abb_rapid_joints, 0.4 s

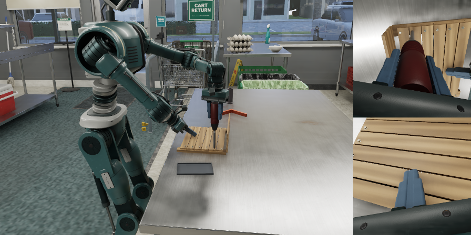R joints 43 -6 -109 80 -9 -73 97, 360 157 33, 72 27 -64, 34 -94 -1, 0. L joints 68 13 -80 83 68 -92 -44, 466 13 177, 0 1 -100, -93 37 0, 37. Torso joints 478. Base. Camera 482 -1366 631, -13 94 -32, 99 13 -2
T_ROB_R: MoveAbsJ [42.5,-5.6,-109.2,80.3,-9.4,-73.0,97.5], vmax, fine, tool0;
T_ROB_R: g_MoveTo 0.0;
T_ROB_L: MoveAbsJ [68.3,13.3,-80.1,83.1,68.2,-92.3,-43.7], vmax, fine, tool0;
T_ROB_L: g_MoveTo 37.2;
Set_torso [477.8];
Set_base [0.0,0.0,0.0];

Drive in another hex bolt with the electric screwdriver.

T_ROB_R: MoveAbsJ [42.5,-5.5,-109.2,79.6,-8.6,-72.4,97.1], vmax, fine, tool0;
T_ROB_L: MoveAbsJ [67.4,13.2,-80.7,82.3,67.4,-91.4,-44.1], vmax, fine, tool0;
T_ROB_L: g_MoveTo 0.0;
Set_base [0.0,0.1,0.0];
